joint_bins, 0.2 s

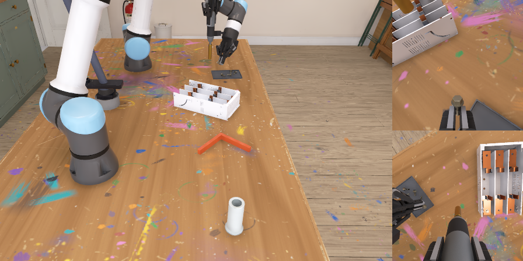R joints 45 26 62 88 88 75, 442 159 1084, -1 2 -100, -50 -87 -1, 32. L joints -14 14 114 99 63 15, 503 280 858, -31 -54 -78, -63 73 -25, 5. Camera 396 -1185 1437, -1 83 -56, 100 1 0

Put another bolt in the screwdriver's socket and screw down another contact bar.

128 128 128 128 128 128 67 126 139 120 94 108 132 0
